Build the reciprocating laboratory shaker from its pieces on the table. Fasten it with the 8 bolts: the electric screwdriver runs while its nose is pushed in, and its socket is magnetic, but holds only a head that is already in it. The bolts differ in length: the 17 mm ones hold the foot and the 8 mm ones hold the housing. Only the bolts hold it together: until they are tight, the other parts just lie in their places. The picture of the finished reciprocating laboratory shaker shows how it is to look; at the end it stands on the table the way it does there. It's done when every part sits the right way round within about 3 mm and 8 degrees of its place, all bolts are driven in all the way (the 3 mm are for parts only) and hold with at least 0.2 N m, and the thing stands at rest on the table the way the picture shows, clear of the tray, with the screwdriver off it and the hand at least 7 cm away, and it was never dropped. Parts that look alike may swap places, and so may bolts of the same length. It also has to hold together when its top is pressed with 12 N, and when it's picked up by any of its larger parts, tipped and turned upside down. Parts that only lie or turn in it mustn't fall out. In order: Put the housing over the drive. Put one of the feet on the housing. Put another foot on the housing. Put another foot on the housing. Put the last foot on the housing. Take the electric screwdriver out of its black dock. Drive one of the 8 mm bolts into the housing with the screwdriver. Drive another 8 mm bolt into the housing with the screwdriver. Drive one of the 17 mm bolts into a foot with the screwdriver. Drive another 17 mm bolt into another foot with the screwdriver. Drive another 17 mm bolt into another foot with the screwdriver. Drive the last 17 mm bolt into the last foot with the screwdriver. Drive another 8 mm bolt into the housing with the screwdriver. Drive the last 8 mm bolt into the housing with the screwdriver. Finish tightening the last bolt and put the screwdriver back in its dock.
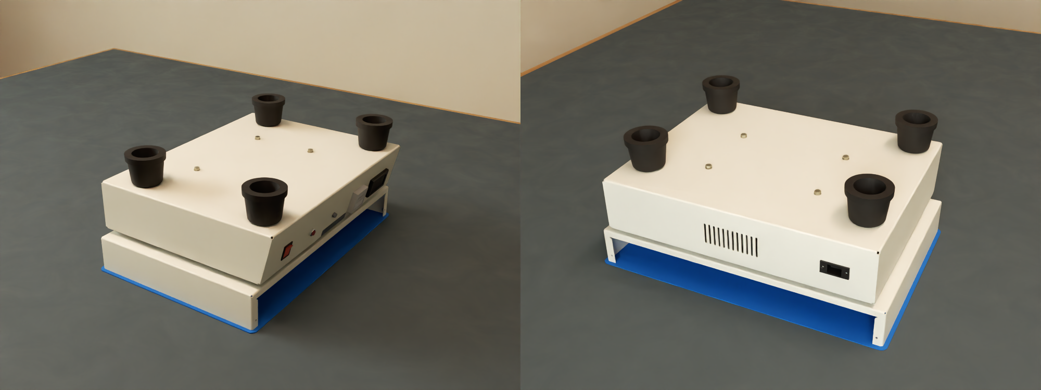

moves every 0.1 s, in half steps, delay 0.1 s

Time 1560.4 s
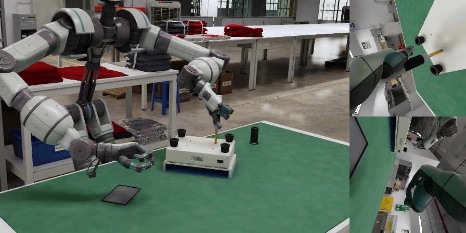C515 R484644604577522440564475573000t524550633i528565634m509554585e339568643 L569620707582548529477481595000t584382598i531441600m507446590e562580820

hold
hold
hold
hold
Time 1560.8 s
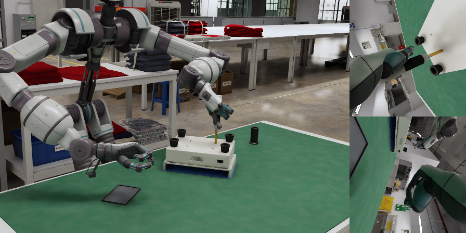C515 R484644604577522440564475573000t524550633i528565634m509554585e339568643 L569621707582549529477481596000t584382598i531441600m507446590e561580820

L504506499
hold
L504506501
hold
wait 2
